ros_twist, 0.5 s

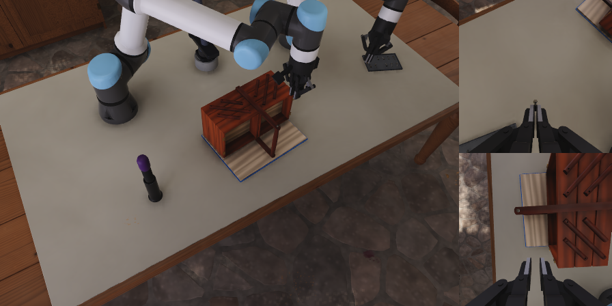R 499 67 259, 0 0 -100, -100 -5 0, 13. L 391 523 114, 17 -37 -92, -66 -73 17, 3. Camera 1093 -509 1119, -48 27 -83, 49 87 0

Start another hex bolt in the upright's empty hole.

right_twist: {linear: {x: -0.070, y: 0.148, z: 0.038}, angular: {x: 0.00, y: -0.01, z: 1.72}}
right_gripper: {position: 0.013}
left_twist: {linear: {x: 0.031, y: -0.209, z: 0.079}, angular: {x: -0.63, y: -0.41, z: -0.45}}
left_gripper: {position: 0.004}
